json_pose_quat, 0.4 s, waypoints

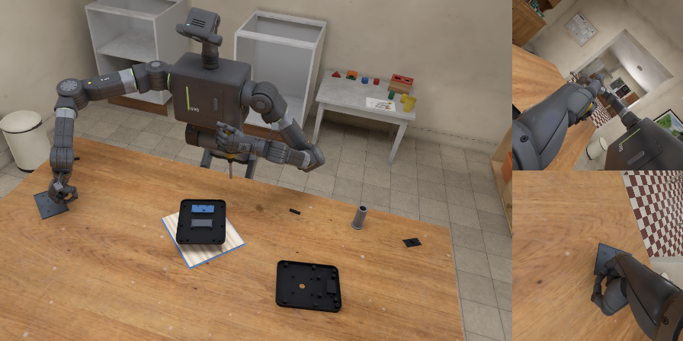R 500 -366 58, -30 29 -91, 38 -84 -39, 0, tips 17 40 107, 19 51 108, 7 44 64, -10 43 57, -21 42 52. L 237 122 350, -53 -85 9, -85 51 -12, 0, tips 66 -95 79, 22 -46 81, 5 -42 78, -11 -42 77, -29 -48 75. Base. Camera 1317 509 1126, -75 -17 -65, -28 96 7
{"right": {"position": [0.500, -0.366, 0.058], "rotation": [0.177, -0.953, -0.219, 0.115], "gripper": 0.000, "thumb": [0.017, 0.040, 0.107], "index": [0.019, 0.051, 0.108], "middle": [0.007, 0.044, 0.064], "ring": [-0.010, 0.043, 0.057], "little": [-0.021, 0.042, 0.052]}, "left": {"position": [0.237, 0.122, 0.350], "rotation": [0.623, 0.293, -0.608, 0.396], "gripper": 0.000, "thumb": [0.066, -0.095, 0.079], "index": [0.022, -0.046, 0.081], "middle": [0.005, -0.042, 0.078], "ring": [-0.011, -0.042, 0.077], "little": [-0.029, -0.048, 0.075]}, "base": [0.000, 0.000, 0.000]}

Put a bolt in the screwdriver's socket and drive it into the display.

{"right": {"position": [0.485, -0.321, 0.074], "rotation": [0.292, -0.936, -0.026, 0.194], "thumb": [0.021, 0.061, 0.092], "index": [0.024, 0.032, 0.092], "middle": [0.007, 0.045, 0.063], "ring": [-0.010, 0.043, 0.056], "little": [-0.021, 0.042, 0.051]}, "left": {"position": [0.286, 0.047, 0.363], "rotation": [0.605, 0.313, -0.599, 0.420], "thumb": [0.065, -0.096, 0.080], "index": [0.022, -0.046, 0.077], "middle": [0.005, -0.042, 0.074], "ring": [-0.012, -0.042, 0.073], "little": [-0.029, -0.047, 0.074]}}
